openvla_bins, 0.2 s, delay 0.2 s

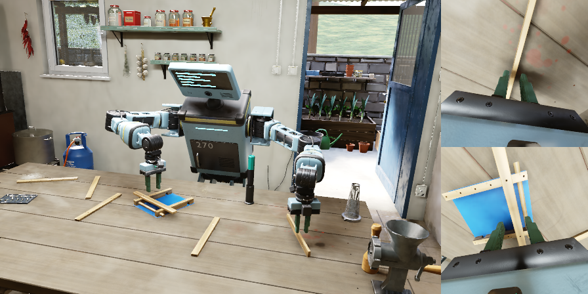R -303 184 1551, -3 97 26, -68 17 -72, 44. L 309 314 1309, -2 96 26, 100 0 7, 24. Base. Camera 691, 3 -96 -26

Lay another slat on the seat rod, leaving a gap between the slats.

128 128 128 128 128 128 101 127 137 131 128 128 128 55 128 128 128
